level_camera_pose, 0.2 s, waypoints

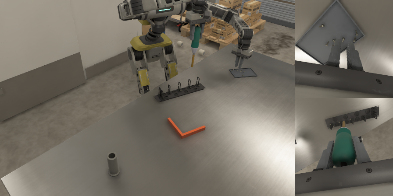R 233 484 1087, 0 100 0, -91 0 -40, 36. L 574 782 1321, 0 100 0, -69 0 72, 14. Base. Camera 1590, 0 62 78, 100 0 0
R558621522500600500409500460036 L644695580500600500431500572014 B500500500

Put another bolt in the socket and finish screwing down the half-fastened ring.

R558621522500600500408500460026 L644697580500600500430500572017
